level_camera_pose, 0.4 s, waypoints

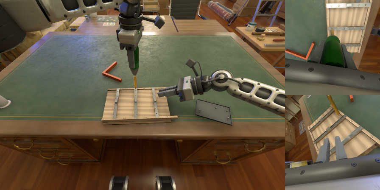R 79 369 321, -87 47 15, 32 30 90, 14. L -34 261 386, 0 100 -1, -20 -1 -98, 37. Base. Head 0 50. Camera 465, 0 77 64, 100 0 0
R520592330413547515532530590014 L491565346500600499480499402037 B500500500 E500500

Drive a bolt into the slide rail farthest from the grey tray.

R528594329426563524555537575012 L491565347500600499480499402000
